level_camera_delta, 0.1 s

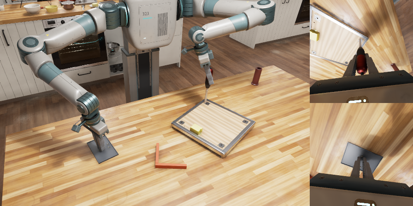R -249 802 770, 6 100 7, -75 0 66, 9. L 290 634 1086, 36 93 -2, 9 -1 100, 32. Camera 820, 0 58 81, 100 0 0

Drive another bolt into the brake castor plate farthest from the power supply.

R500502500499500500501 L500502501500500500491
